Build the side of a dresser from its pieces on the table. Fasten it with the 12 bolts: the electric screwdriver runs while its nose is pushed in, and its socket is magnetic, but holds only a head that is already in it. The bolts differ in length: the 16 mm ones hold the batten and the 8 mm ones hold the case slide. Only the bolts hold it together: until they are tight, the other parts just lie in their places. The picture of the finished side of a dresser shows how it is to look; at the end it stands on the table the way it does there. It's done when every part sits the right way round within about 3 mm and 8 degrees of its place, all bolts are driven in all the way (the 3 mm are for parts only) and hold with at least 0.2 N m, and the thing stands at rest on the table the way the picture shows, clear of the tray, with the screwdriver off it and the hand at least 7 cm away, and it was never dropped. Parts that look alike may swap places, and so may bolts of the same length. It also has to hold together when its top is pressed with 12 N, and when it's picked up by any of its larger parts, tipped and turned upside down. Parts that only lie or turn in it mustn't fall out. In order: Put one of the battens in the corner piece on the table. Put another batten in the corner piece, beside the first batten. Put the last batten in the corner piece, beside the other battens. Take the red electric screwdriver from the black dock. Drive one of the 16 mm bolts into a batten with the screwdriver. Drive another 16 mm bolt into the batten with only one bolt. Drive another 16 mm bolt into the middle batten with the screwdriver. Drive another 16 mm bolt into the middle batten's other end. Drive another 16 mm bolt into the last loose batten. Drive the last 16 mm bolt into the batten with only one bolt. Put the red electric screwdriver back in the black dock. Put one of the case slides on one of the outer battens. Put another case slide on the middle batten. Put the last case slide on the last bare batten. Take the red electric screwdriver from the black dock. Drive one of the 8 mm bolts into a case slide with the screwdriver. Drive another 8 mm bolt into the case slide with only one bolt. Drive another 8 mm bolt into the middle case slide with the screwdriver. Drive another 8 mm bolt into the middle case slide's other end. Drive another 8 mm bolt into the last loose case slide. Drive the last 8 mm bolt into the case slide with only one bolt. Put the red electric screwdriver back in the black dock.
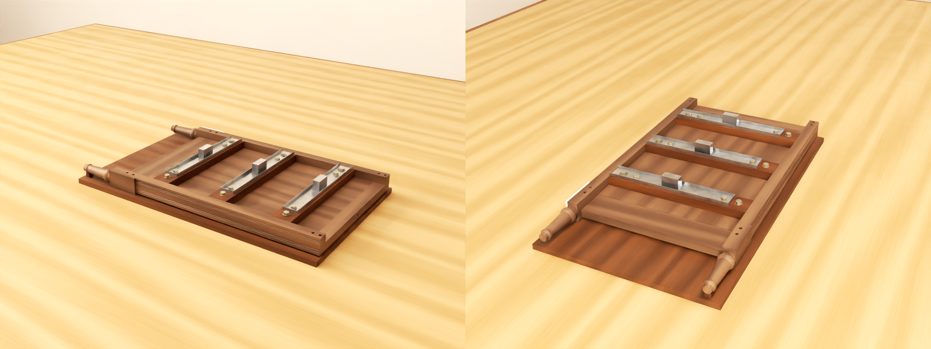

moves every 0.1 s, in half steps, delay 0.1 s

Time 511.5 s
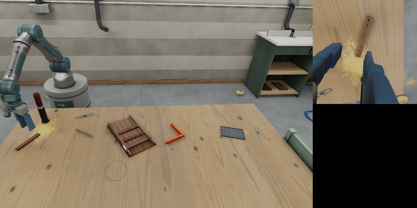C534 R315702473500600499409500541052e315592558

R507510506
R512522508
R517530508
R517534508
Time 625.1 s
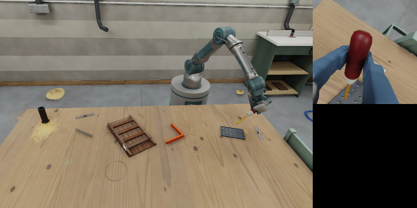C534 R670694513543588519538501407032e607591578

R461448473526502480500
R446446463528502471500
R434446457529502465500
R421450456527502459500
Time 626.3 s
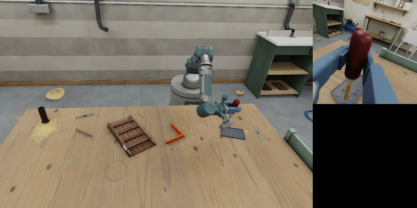C534 R624676493590519539539502408032e572616551

R482524501499502491500
R495516502499502497500
hold
hold
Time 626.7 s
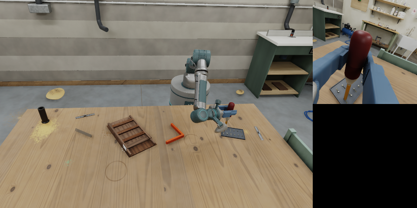C534 R621680493592515537538500407032e570619549

hold
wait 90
R500498504
R503506510501500498500
R507516514
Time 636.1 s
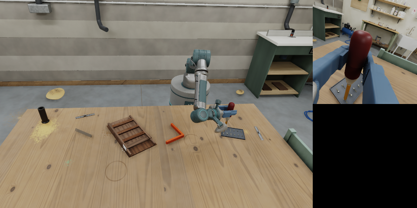C534 R621680493592515537538500407032e570619549

R506518511
R501512507
R498508504
R499506502
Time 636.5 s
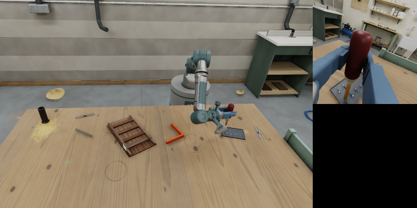C534 R622683495592514537538500407032e571620548

R502506501
hold
R501504498501508503500
R500502496499520502500
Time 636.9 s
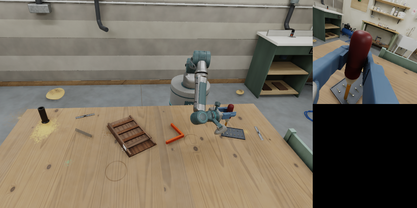C534 R622684495592514537537500407032e570620548

R499502491500530500500
R497502489500534500500
R499502487500536500500
R498502487500540502500
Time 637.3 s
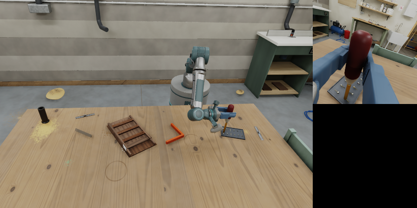C534 R621684493598514517517500401032e568612554

R498502488500542502500
R497502490500542502500
R496502488500540502500
R495502488500540502500
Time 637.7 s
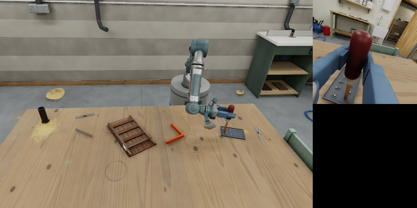C534 R621684490599514491491500400032e567605559

R492502489500540500500
R489500488500538500500
R488500487501526502500
R486502486
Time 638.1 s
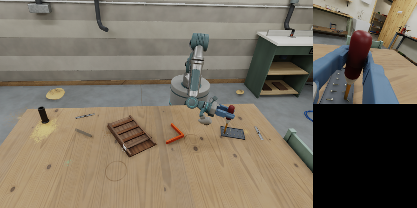C534 R618684487591514462461501408032e568598566

R490502491
hold
R501500502
R503500503
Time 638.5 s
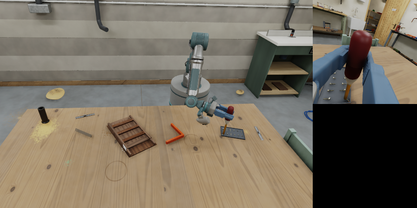C534 R617684485590514460459501409032e568598566

R503496503
R503492503
R502488504
R501484502
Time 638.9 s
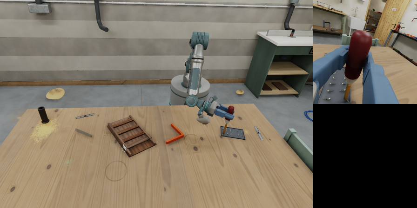C534 R617684485590515460459501409032e568597566

R505482502500498504500
R514482502501496508500
R532484503502490519500
R545490504503484527500
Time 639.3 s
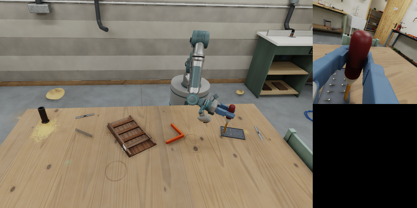C534 R619681485590519462461499408032e570594570

R560496511500478539500
R568502519499476547500
R571512527496474551500
R568524535492472551500
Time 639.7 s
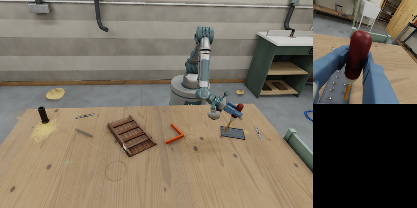C534 R632681488586545476478490403032e580589575

R564534541489472551500
R558542545486474550500
R546552551484474549500
R534560553479472547500
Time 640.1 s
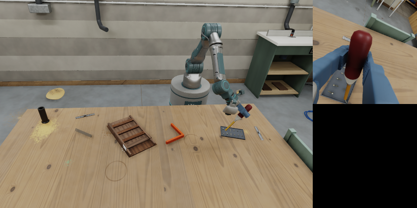C534 R645690496568572486504478403032e590585581

R525564552478474544500
R517566549476476541500
R511558541479480532500
R505544531483484524500
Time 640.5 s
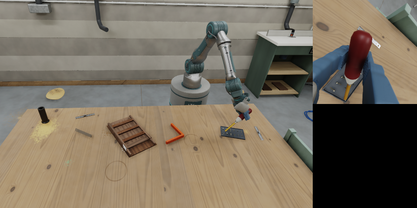C534 R650705506545587483530467411032e599584585

R502532520490490517500
R498526512495494509500
R497514506497496504500
hold
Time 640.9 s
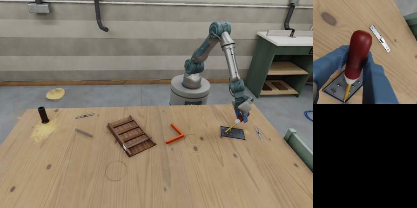C534 R651712510538590480540465415032e602585584

R497496504
hold
hold
hold
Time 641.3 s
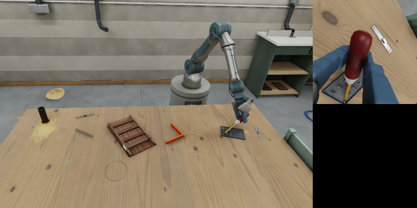C534 R651712510538590480540465416032e602585584

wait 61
R495496505500498502500
R488498510498492502500
R486500512498490500500
R484500511500490500500
R488498510500492500500
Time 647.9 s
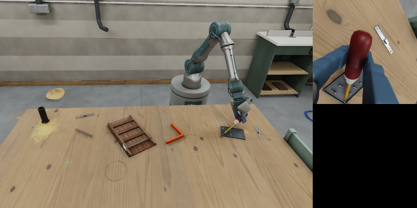C534 R650713511538590481544464418032e601585584

R494496507
hold
hold
hold
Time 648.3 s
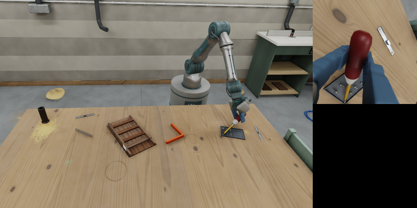C534 R648713512539590482547464419032e600585584

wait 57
R498496502
hold
R496496499500500502500
R494498499
hold
R494496501
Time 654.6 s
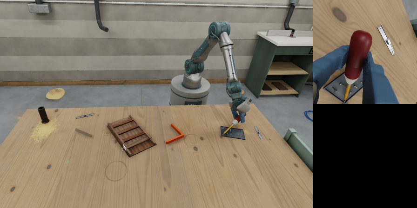C534 R648713512538591482547464419032e600585584

R494494499
R494494499
R498496502503498503500
R498498502509496506500
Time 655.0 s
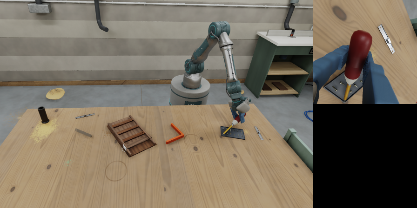C534 R647713511538591482547464419032e600585584

hold
R498496499497502497500
R498492501495502496500
R497494505505498505500
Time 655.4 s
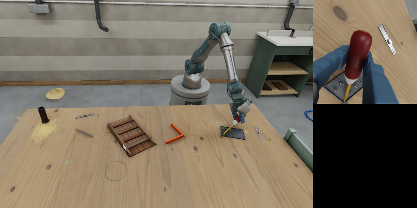C534 R647713511538591484548466419032e600585583

R499500506517492515500
R498504506524488519500
R496504507526486522500
R494502508527486522500
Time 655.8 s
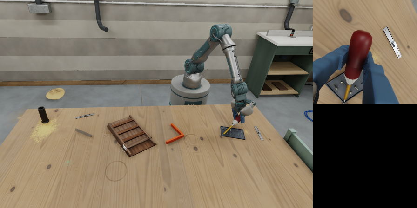C534 R647714512527596501557485419032e603589579

R495502509526486523500
R495502508526488523500
R496502509526488522500
R496500510527486521500
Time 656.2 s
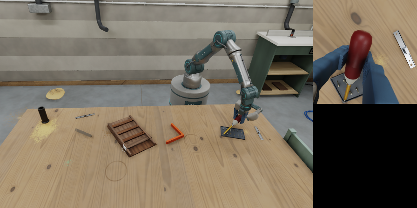C534 R647716514512597519564507424032e607595573

R496500510527486522500
R494498508526486523500
R492498510528486522500
R492498510528486523500
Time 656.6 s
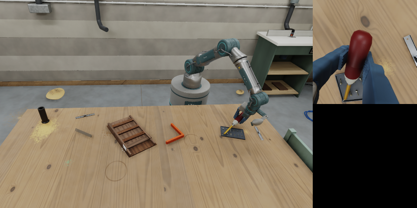C534 R646716516492591541569535436032e616609563

R491498509527488523500
R493498509526488522500
R492498509522490516500
R495498505511494509500
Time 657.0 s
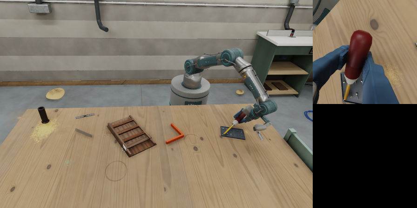C534 R645717517475580555567555450032e622622557

R497494505
R501492506
R506490507
R508488507
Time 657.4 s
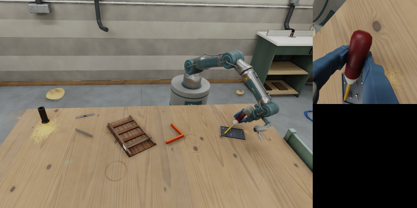C534 R645716518473579556567557452032e622622557

R505484505
R503482503
R501484504
R500490502
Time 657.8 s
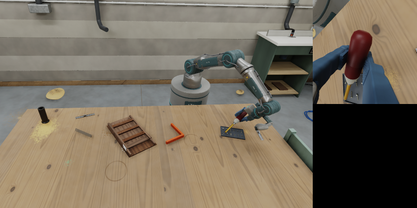C534 R646714519473579556567557451032e623621558

hold
hold
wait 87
R497496503
R493500506500498500500
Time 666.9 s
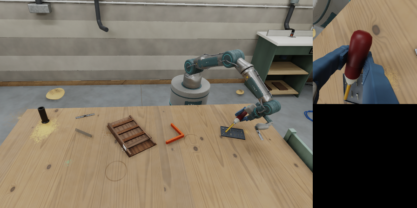C534 R646713519473579556567557451032e623621558

R489506506500496500500
R489508504500496500500
R489508504
R493502504500498500500
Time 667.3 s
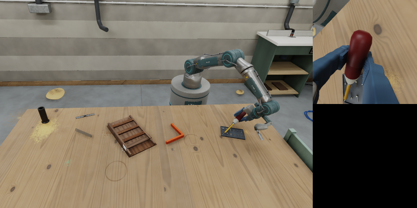C534 R645715519473579555568557453032e622621558

hold
hold
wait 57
R496498501
R492500501
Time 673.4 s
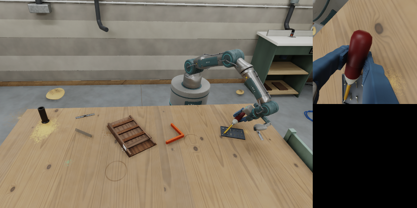C534 R644716520472579555568557454032e622620558

R490500502500498500500
R492498500
R496498499
R496498499
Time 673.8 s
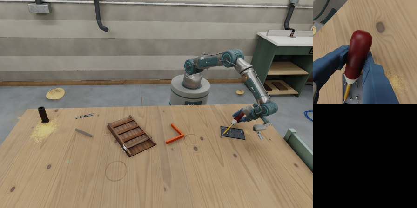C534 R643717519472579555569557454032e622620558

R496498499
R496496499500500498500
R496496499497500496500
R498496498493504493500
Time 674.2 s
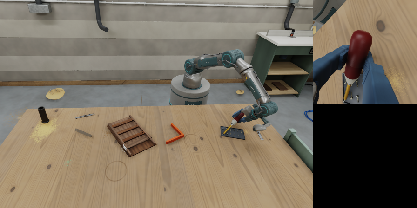C534 R643717519472579555568556454032e622620558

R498496498493504493500
R494496499500500500500
R494496501505498505500
R498498498498500498500
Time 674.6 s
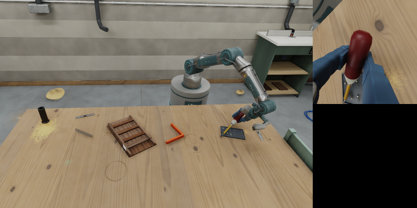C534 R643717519475581553569553451032e621618559

R499496496485506487500
R501494494477510480500
R500494492476512477500
R501496491474512477500
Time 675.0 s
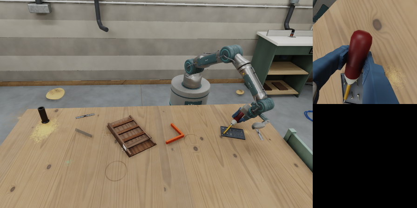C534 R643717518484587546570542443032e616610563

R501494491472512477500
R503494492471512476500
R502494492473512476500
R502492492473512477500
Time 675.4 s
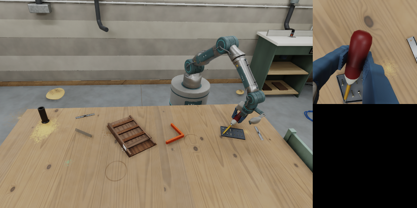C534 R644716516504596528569518430032e609599570

R501492492471512477500
R500490492473512476500
R501490493472512477500
R499490492473514476500
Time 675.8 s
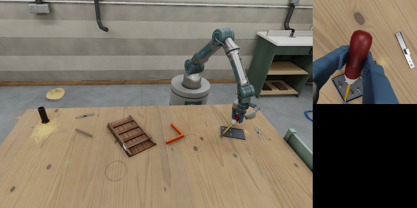C534 R645715515522597509563493423032e603590578

R500488493472514477500
R499488493474514477500
R498490495478512481500
R494492498487508489500
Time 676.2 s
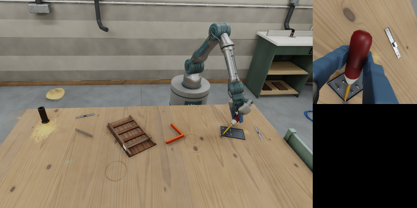C534 R646714513537592487552468421032e599585584

R496494501
R499494504
R503490505
R504486507
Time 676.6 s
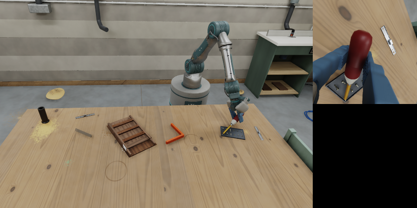C534 R646713513539590483550464421032e599585584

R504482507
R502482507
R501484504
hold
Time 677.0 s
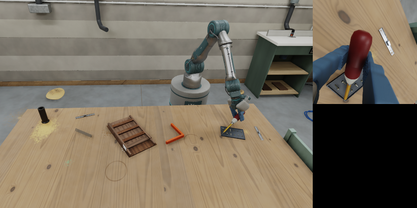C534 R647711514539590483549464421032e599583587

hold
hold
hold
hold
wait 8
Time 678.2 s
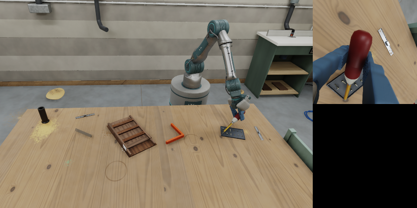C534 R647710514539590483549464421032e599583587

hold
hold
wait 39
R498492501
R495476503
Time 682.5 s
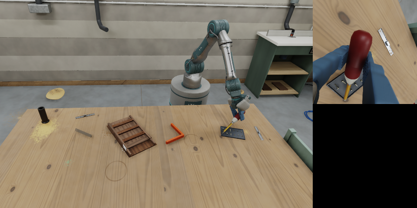C534 R647710514539590483549464421032e599583587

R488458505
R475444508
R458438510
R436434506502502499500
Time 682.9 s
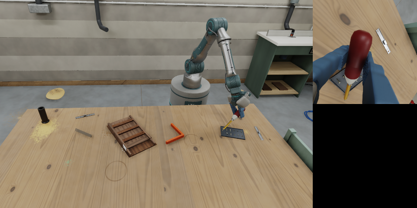C534 R644702515539590483549464421032e594579594

R419434502505510497500
R413436484509522490500
R415436468511534486500
R416440459514538482500
